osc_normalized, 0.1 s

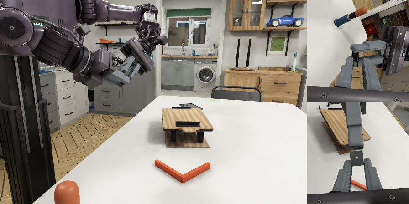R 461 -11 296, 21 86 -47, 91 1 42, 20. L 452 25 317, 22 -86 -46, -37 -51 78, 15. Base. Camera 859 -492 395, -51 83 -25, 85 52 1

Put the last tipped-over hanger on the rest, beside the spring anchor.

[0.000, 0.000, 0.000, 0.000, 0.000, 0.000, 0.99, 0.001, -0.007, -0.006, 0.000, 0.000, 0.000, 0.73, 0.000, 0.000, 0.000]
